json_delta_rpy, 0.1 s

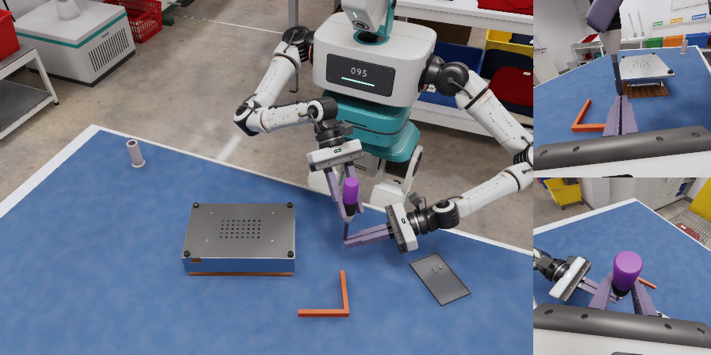R 528 139 251, 46 54 -71, 76 -65 0, 36. L 513 140 109, 54 -79 -29, -83 -56 0, 2. Base. Camera 1268 360 1111, -61 -38 -70, -49 87 -5

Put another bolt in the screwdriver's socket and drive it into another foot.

{"right": {"position": {"x": -0.4, "y": -0.1, "z": -1.2}, "grip": 0.00}, "left": {"position": {"x": -0.2, "y": 0.4, "z": 0.2}, "grip": 0.00}}
